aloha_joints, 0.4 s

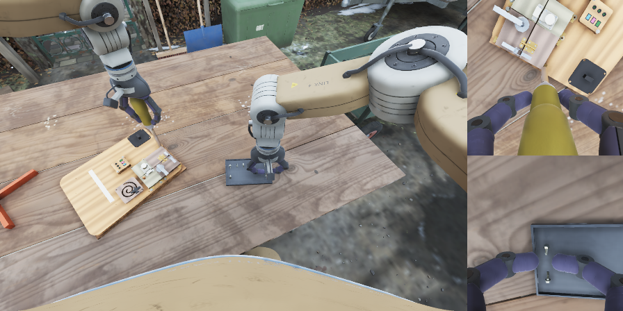R joints 91 -5 -121 75 -67 6 83, 389 -107 18, 0 -12 -99, 4 99 -12, 12, tips 0 -14 130, 0 14 130. L joints 107 15 -122 64 -74 25 37, 491 254 156, -2 2 -100, 19 98 2, 26, tips 0 22 146, 0 -21 146. Torso joints 484. Base. Head 0 57. Camera 94 1 580, 54 0 -84, 0 -100 0
[1.870, 0.257, -2.125, 1.108, -1.283, 0.443, 0.646, 0.21, 0.000, 0.022, 0.146, 0.000, -0.021, 0.146, 1.580, -0.081, -2.110, 1.308, -1.162, 0.098, 1.448, 0.09, 0.000, -0.014, 0.130, 0.000, 0.014, 0.130, 0.484, 0.000, 0.000, 0.000, -0.001, 0.994]

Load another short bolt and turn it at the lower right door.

[1.864, 0.252, -2.128, 1.101, -1.280, 0.443, 0.645, 0.08, 0.000, 0.019, 0.146, 0.000, -0.018, 0.146, 1.580, -0.081, -2.110, 1.307, -1.163, 0.098, 1.448, 0.09, 0.000, -0.014, 0.130, 0.000, 0.014, 0.130, 0.484, 0.000, 0.000, -0.001, -0.002, 0.994]
